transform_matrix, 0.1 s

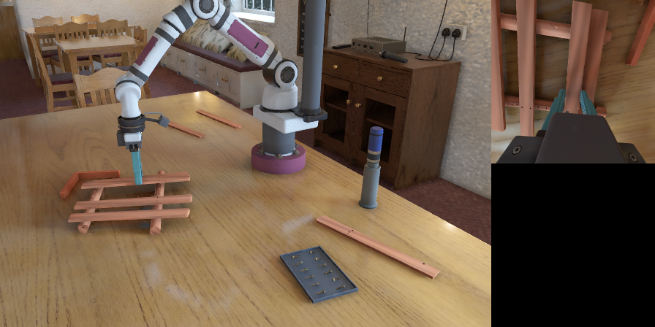R 437 -18 49, 0 0 -100, -31 -95 0, 29. Camera 664 1038 550, -43 -81 -41, -88 47 -1
matrix: 0.952 -0.305 0.004 0.437 -0.305 -0.952 -0.005 -0.018 0.006 0.003 -1.000 0.049; gripper: 0.029

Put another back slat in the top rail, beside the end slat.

matrix: 0.952 -0.306 0.002 0.438 -0.306 -0.952 0.005 -0.018 0.000 -0.006 -1.000 0.045; gripper: 0.000
